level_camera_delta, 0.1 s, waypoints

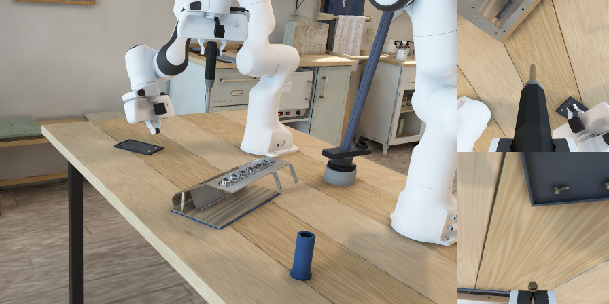R -203 501 1702, 31 90 -29, 56 7 82, 2. L -31 201 1535, 0 100 1, -98 1 -20, 28. Camera 595, 3 31 95, 100 -8 0

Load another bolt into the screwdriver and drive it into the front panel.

R515490484508538476498 L501500500499499501472
